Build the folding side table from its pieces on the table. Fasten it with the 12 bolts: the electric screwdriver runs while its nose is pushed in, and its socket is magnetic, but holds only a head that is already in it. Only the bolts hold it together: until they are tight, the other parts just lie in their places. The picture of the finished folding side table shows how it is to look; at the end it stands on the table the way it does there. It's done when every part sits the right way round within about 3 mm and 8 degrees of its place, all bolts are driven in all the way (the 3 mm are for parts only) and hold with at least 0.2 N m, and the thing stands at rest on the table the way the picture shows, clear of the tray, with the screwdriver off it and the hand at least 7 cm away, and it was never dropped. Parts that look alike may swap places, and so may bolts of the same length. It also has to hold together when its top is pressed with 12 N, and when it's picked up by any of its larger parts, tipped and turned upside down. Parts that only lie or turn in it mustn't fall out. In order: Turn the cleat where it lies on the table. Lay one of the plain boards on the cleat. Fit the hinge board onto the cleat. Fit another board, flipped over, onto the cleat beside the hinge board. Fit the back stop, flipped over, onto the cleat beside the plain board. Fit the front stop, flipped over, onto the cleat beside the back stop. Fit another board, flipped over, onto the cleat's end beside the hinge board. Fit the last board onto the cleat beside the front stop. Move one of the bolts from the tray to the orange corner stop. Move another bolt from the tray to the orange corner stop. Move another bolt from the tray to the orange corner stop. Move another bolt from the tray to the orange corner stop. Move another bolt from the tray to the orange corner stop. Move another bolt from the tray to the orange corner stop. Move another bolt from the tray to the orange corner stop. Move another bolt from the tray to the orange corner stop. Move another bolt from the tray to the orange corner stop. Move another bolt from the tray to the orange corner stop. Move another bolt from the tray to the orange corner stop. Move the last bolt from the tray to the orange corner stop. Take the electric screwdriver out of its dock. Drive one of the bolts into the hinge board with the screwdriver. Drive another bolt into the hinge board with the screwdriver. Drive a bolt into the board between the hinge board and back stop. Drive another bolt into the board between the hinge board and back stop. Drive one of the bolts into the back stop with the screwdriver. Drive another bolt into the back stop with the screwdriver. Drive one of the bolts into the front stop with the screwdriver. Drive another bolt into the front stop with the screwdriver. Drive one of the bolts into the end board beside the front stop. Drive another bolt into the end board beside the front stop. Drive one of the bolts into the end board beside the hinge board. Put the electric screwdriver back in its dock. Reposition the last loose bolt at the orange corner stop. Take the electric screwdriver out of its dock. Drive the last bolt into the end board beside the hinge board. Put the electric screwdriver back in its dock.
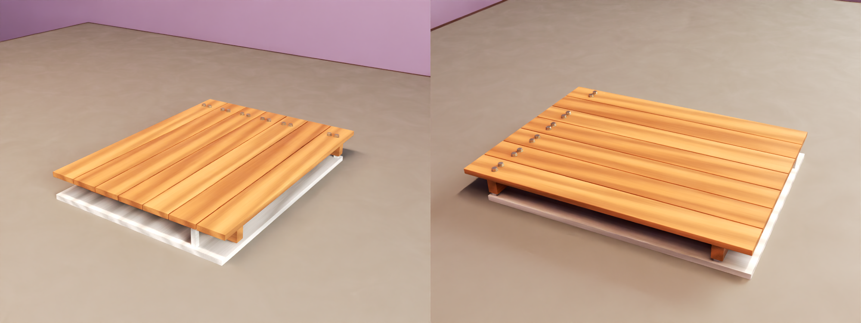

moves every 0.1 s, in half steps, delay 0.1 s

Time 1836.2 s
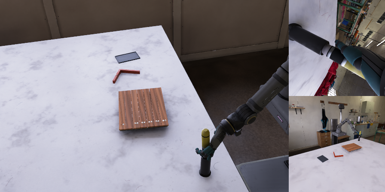C538 R537733467416547529470506405000t554580567i520567588m504570593e636653499

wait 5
Rt500500499
hold
hold
Ri500496498m500496498
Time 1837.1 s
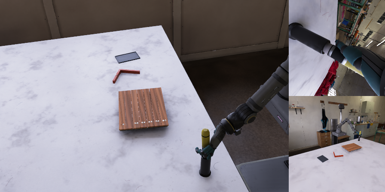C538 R537733468416547529470506405000t554580566i520567588m504570593e636653500

Ri499489494m500488493
Rt500500501i499489494m500488493
Ri500496498m500489492
Ri500503502m500491492
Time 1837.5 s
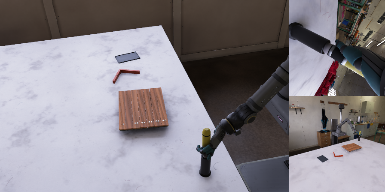C538 R537733468416547529470506405000t555580567i519559584m504557585e636653500

Rm500492491
Ri500502501m500493491
Ri500497498m500499499
Ri500496498m500498498
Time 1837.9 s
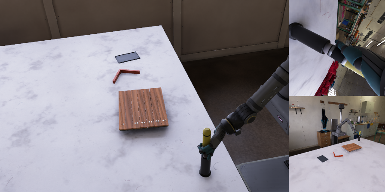C538 R537733468416547529470506405000t554580567i519561585m505550578e636653500

Ri500495497m499498497
Ri500494496m500497496
Ri500493495m500497495
Ri500494495m500497495
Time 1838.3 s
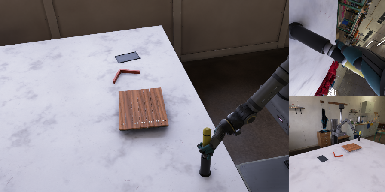C538 R537733468416547529470506405000t554580567i519557583m505548577e636653499

R502498502i500494495m500497495
R502496502m500497495
R502492504m500497495
R503486508i500495495m500497495
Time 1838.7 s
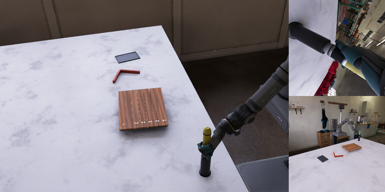C538 R537733468416546529470506405000t554581567i519553582m504544575e636653499

R501478510m500497495
R501470514i500495495m500498494
R499462516m500498494
R499456514i499496495m500498494
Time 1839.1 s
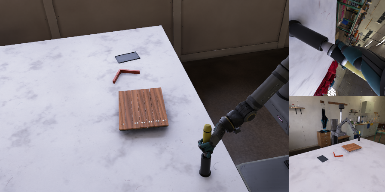C538 R537731469416546529470506405000t554581566i519550581m504541573e637652501

R497444512500500498500i499496495m500498494
R499434510i500496495m500498494
R501422508i500496495m500498494
R500412506i500496495m500498494
